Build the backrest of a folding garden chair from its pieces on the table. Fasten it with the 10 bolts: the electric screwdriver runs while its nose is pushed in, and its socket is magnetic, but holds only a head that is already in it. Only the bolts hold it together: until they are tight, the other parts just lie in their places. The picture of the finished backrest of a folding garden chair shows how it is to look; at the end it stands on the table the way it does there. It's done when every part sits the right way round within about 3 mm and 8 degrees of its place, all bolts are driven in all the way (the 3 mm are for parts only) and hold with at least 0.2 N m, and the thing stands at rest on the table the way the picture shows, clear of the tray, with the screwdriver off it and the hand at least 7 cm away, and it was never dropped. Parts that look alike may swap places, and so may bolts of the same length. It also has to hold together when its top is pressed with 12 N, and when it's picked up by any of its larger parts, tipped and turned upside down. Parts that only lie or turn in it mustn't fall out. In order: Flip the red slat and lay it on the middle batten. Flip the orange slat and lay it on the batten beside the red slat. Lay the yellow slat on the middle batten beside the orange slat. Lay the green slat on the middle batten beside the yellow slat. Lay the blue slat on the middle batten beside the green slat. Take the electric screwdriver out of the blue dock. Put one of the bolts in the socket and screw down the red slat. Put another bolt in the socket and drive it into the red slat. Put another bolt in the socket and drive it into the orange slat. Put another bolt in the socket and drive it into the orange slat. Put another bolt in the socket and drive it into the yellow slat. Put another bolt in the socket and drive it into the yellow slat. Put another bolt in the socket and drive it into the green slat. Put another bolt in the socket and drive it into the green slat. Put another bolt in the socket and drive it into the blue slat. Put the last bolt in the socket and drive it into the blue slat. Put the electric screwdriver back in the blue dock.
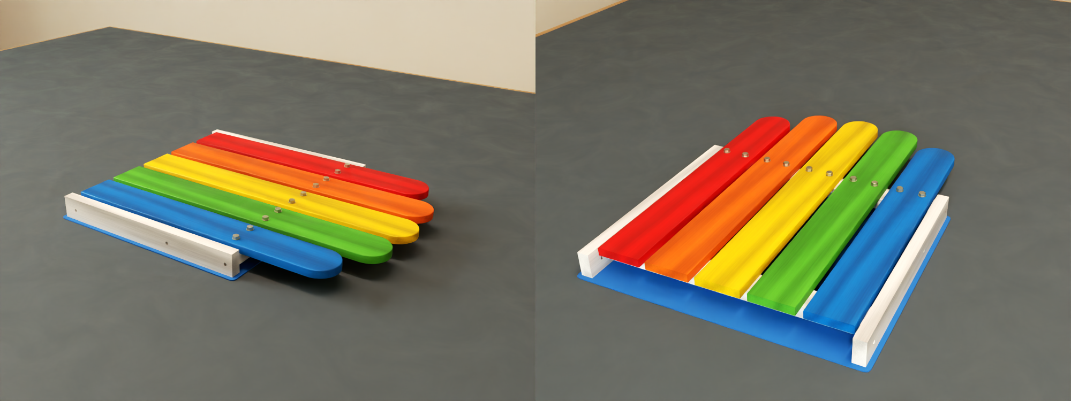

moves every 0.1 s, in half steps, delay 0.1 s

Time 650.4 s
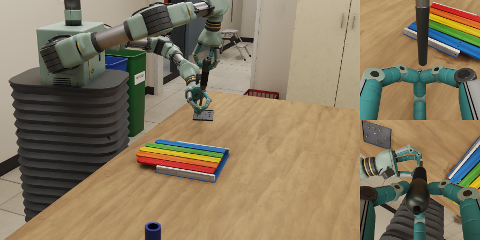C520 R531587657491597522463518409028t500475645i518510643m482510643e484538597 L528638668518553418423456454000t500507633i507496633m494496633e481583773

R496496499t499515493 L496486495
Rt499515493 L495488497
Rt499515493
Rt499515493
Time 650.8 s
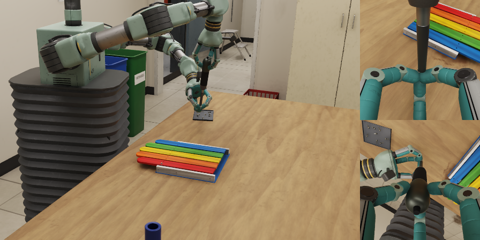C520 R531587657491597522463518409028t500475645i518510643m482510643e484538597 L528636667518555418424455453000t500507633i507496633m494496633e481582772

Rt499515493
Rt499515493
Rt499515493
Rt499515493
Rt499515493
Rt499515493
Rt499515493
Rt499515493
Rt499515493
R495498497t499515493
R496500495t499515493
R497500490t499515493
R498502489t499515493
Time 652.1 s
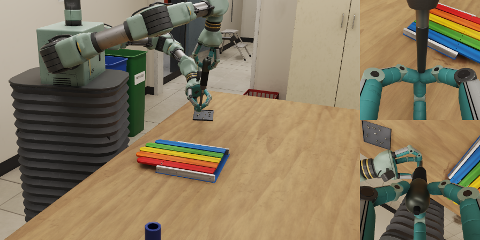C520 R531587657491597522463518409028t500475645i518510643m482510643e484538597 L528636667518555418424455453000t500507633i507496633m494496633e481582772

R498502489t499515493
R497502490499508502500t499515493 L497494498
R497500493498524503500t499515493
R495498497495538507500t499515493
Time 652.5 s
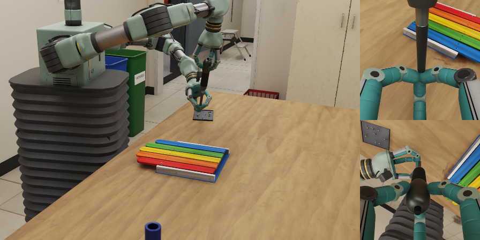C520 R532587655491597522461517410028t500475644i518510643m482511643e484539596 L528636667518555418424455453000t500507633i507495633m494496633e481582772

R493498503497544508500t499515493
R492496504497544508500t499515493m516488490
R494496505497544508500t499515493
R495496504497546508500t499515493
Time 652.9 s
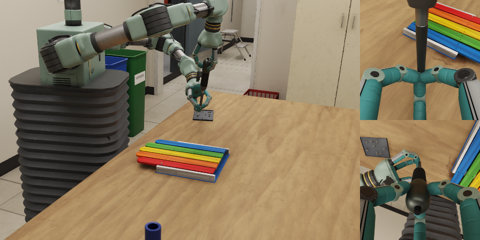C520 R531587656493597523438513423028t500475644i518510643m482510643e484538595 L528636667518555418424455453000t500507633i507495633m494496634e481582772

R495498504497546508500t499515493
R493498503497546508500t499515493
R494498501496544509500t499515493
R494496501496544509500t499515493
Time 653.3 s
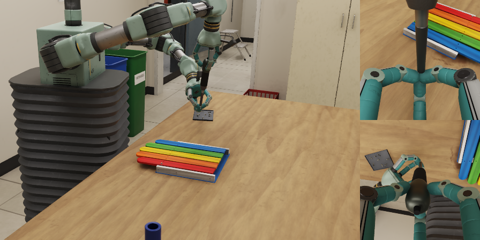C520 R531587657494597522418508444028t500475644i518510643m482510643e483538595 L528636667518555418424455453000t500507633i507495633m494496634e481582772

R496496499495544507500t499515493
R496496499495546507500t499515493
R496496499497546508500t499515493
R496498499497546508500t499515493 L497496498
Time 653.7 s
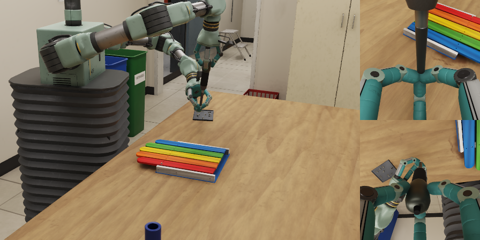C520 R531587657495598521405502468028t500475644i518510643m482510643e483538595 L528635667518555418424455453000t500507633i507495633m494496634e481582772

R496498499497544508500t499515493
R496496499498536506500t499515493
R496496499498522503500t499515493
Rt499515493
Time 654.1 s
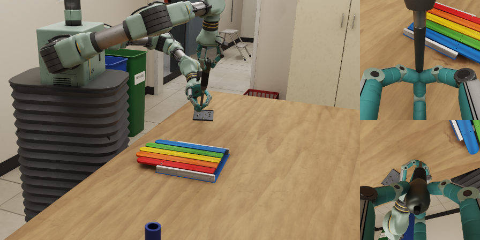C520 R531587657496598520400497493028t500475644i518510643m482510643e483537596 L528635667518555418424455453000t500507633i507495633m494496634e481582772

R497496498t499515493
Rt499515493
Rt499515493i485492492
Rt499515493e500496507
Rt499515493
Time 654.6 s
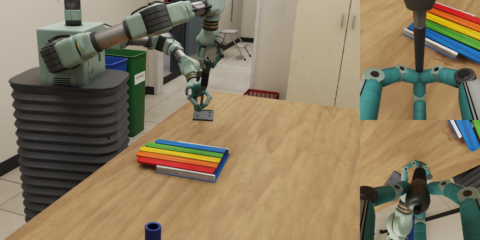C520 R531587657496598520400497495028t500475644i518510643m482510643e483537596 L528635667518555418424455453000t500507633i507496633m494496634e481582772

Rt499515493
Rt499515493
Rt499515493 L497498498498500499500
Rt499515493 L497498498497500498500
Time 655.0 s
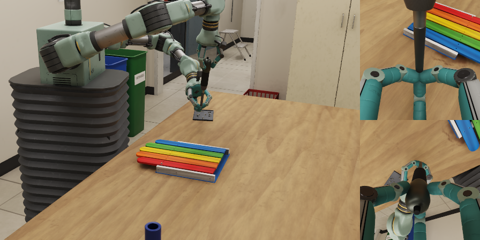C520 R531587657496598520400497495028t500475644i518510643m482510643e483536596 L528635667518555418424455453000t500507633i507496633m494496634e481582772

Rt499515493 L497498498491500496500
Rt499515493 L497498498485500497500m505503496
Rt499515493 L498498496481500496500t500497498i495503496m504503497
Rt499515493 L498498496481500496500
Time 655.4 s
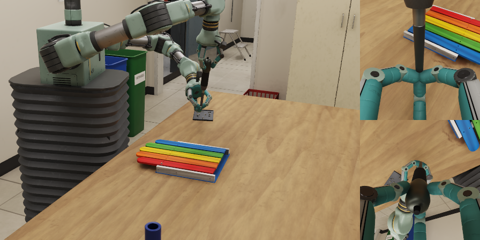C520 R531587657496598520400497495028t500475644i518510643m482510643e483536596 L528635667519549415423454456000t500507633i507496633m494496633e479588774

Rt499515493 L498498496483500496500t500498499i496503497m503503497
Rt499515493 L497498498488498496500
Rt499515493 L496500499m503502497
Rt499515493 L494506501497500498500
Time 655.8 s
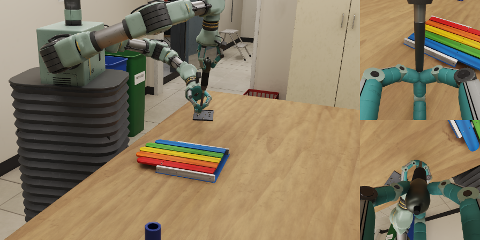C520 R531587657496598520400497495028t500475644i518510643m482510643e483536596 L528636667520540411422451461000t500507633i507496633m494496633e476595775

Rt499515493 L495516504501500498500i497502498
Rt499515493 L495526507503500500500m503502498
Rt499515493 L495528507504500501500
Rt499515493 L494528505506500502500
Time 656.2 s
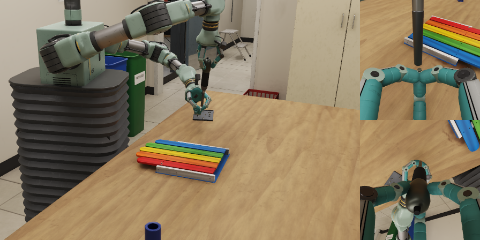C520 R531587657496598520400497495028t500475644i518510643m482510643e483536596 L528639668520541411422452460000t500507633i507495633m494496633e475597775

Rt499515493 L495518504
Rt499515493
Rt499515493
Rt499515493 L497498498
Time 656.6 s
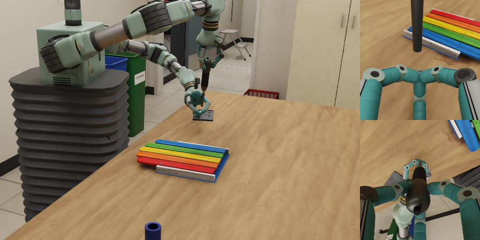C520 R531587657496598520400497495028t500475644i518510643m482510643e483536596 L528643669520543412422452459000t500507633i507495633m494495633e475598775

Rt499515493
Rt499515493
Rt499515493
Rt499515493
Rt499515493
Rt499515493
Rt499515493
Rt499515493
Rt499515493
Rt499515493
Rt499515493
Rt499515493
Rt499515493
Rt499515493
Rt499515493
Rt499515493
Rt499515493
Rt499515493
Rt499515493
Rt499515493
Rt499515493
Rt499515493
Rt499515493
Rt499515493
Rt499515493
Rt499515493
Rt499515493
Rt499515493
Rt499515493
Rt499515493
Rt499515493
Rt499515493
Rt499515493
Rt499515493
Rt499515493
Rt499515493
Rt499515493
Rt499515493
Rt499515493
Rt499515493
Rt499515493
Rt499515493
Rt499515493
Rt499515493
Rt499515493
Rt499515493
Rt499515493
Rt499515493 L499494502t500497498i495503496m505503497
Rt499515493 L503490510499498502500t500496497i494504495m506504495
Rt499515493 L505488523502496504500
Rt499515493 L505486545511496505500
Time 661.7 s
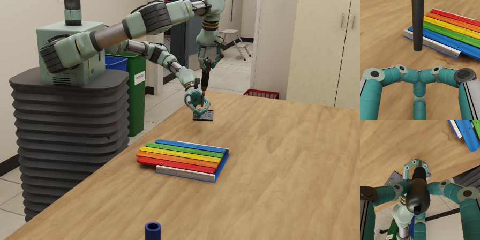C520 R531587657496598520400497495028t500475644i518510643m482510643e483536596 L528642670520542412422452459000t500507633i507496633m494496633e474597776

Rt499515493 L501486567523498506500
Rt499515493 L503486588536500508500
Rt499515493 L505492604546500511500
Rt499515493 L510498613554500514500e501416516
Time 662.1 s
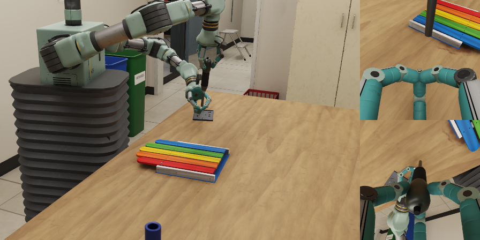C520 R531587657496598520400497495028t500475644i518510643m482510643e483536596 L529641683519556419425455451000t500507633i507496633m494496633e472586781

Rt499515493 L514506615557500513500
R497496498t499515493 L516514615558500515500m505504496
Rt499515493 L516520612558500515500
Rt499515493 L516524609558500515500
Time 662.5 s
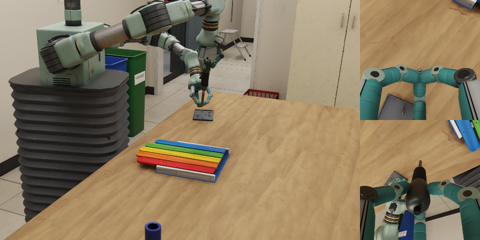C520 R531587657496598520400497495028t500475644i518510643m482510643e483536596 L532643704514581443428468438000t500507633i507496633m494496633e472574782

Rt499515493 L515530606558500515500
Rt499515493 L515536604557500513500e537466462
Rt499515493e502502504 L514540598555502512500i495503497
Rt499515493 L512538587548502512500e538484461
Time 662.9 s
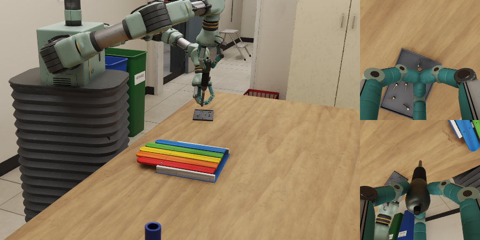C520 R531587657496598520400497495028t500475644i518510643m482510643e483537596 L534650725506596474431485430000t500506633i507496633m494496633e477568778

Rt499515493e503496502 L511528571540502509500
Rt499515493 L505526552530500506500i495503496e525506471
Rt499515493 L500520534521500505500
Rt499515493
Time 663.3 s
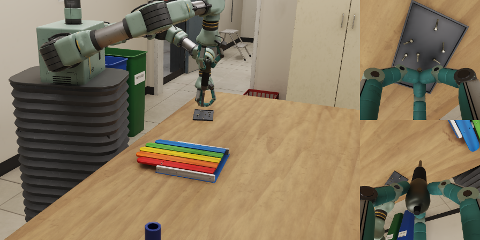C520 R531587657496598520400497495028t500475644i518510643m482510643e483537596 L536657738500600496431497428000t500506633i507496633m494496633e481567773

Rt499515493
Rt499515493
Rt499515493 L497498498
Rt499515493
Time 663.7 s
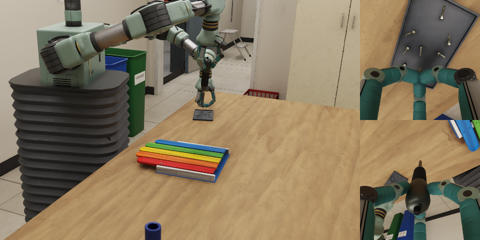C520 R531587657496598520400497495028t500475644i518510643m482510643e483537596 L536657739499600499431499428000t500506633i507496633m494496633e481567773

Rt499515493
Rt499515493
Rt499515493
Rt499515493
Rt499515493 L498498499
Rt499515493i485491491 L498506499
Rt499515493 L498516499
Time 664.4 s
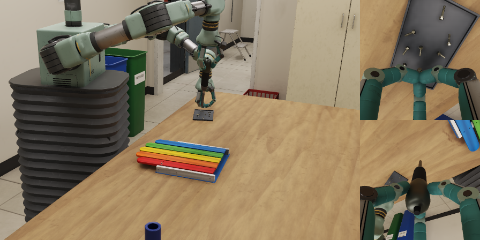C520 R531587657496598520400497495028t500475644i518510643m482510643e483537596 L536657739499600499431499428000t500506633i507496633m494496633e482567772

Rt499515493 L498526499
Rt499515493 L498528499501500498500
Rt499515493 L498524496
Rt499515493 L498514496
